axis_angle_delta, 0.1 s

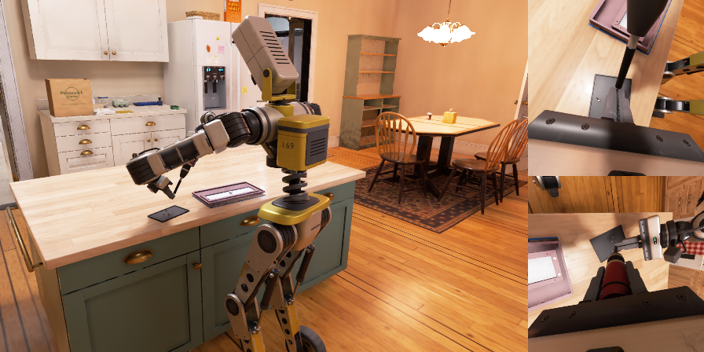R 469 63 207, 0 57 -82, 7 82 57, 35. L 470 164 80, 0 -61 -80, -100 1 0, 2. Base. Camera -730 1027 620, 60 -74 -30, -77 -63 2

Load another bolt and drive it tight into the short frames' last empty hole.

right position: 0.0 0.0 0.1; rotation: -0.01 0.58 -0.81 17.2; gripper: 0.0
left position: -0.1 0.0 0.2; rotation: -0.99 0.04 0.12 0.2; gripper: 0.0
base: 0.0 0.0 0.0
